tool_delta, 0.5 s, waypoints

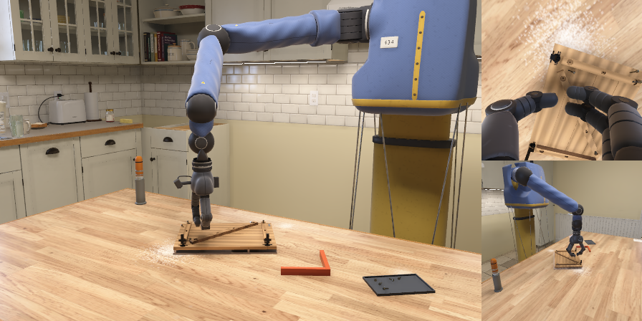R -116 450 1273, 0 100 0, -24 1 97, 12, tips 0 -18 159, 15 17 160, -15 17 160. Base. Camera 523, 0 19 98, 100 0 0

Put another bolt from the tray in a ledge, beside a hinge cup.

R435442507500500576501t500500500i500499500m500500500 B500500500
